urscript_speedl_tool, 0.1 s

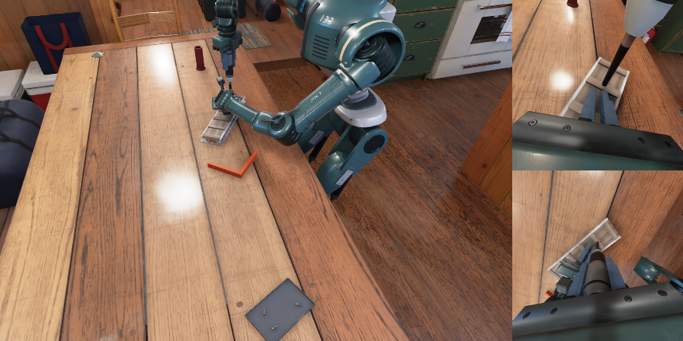R -108 616 1230, 0 100 0, 67 0 74, 30. L -117 780 1201, -2 61 79, 100 0 2, 10. Base. Camera 822, 0 69 72, 100 0 0

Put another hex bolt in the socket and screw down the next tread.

speedl(in_tool([-0.001, 0.001, 0.010, 0.00, 0.00, 0.00]), a=5) # right
rq_move(255) # right
speedl(in_tool([0.000, 0.000, 0.000, 0.00, 0.00, 0.00]), a=5) # left
rq_move(232) # left
set_base([0.000, 0.000, 0.00])
